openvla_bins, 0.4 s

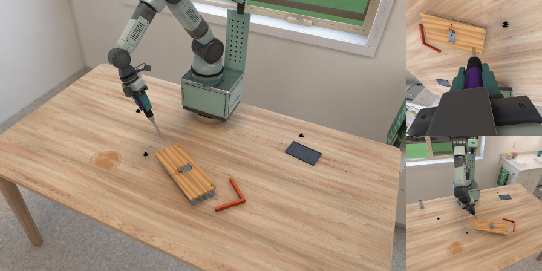R -238 -118 1445, 36 78 52, -73 -12 68, 30. Camera 1160, 1 -75 -66

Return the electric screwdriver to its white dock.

87 80 162 132 132 146 0
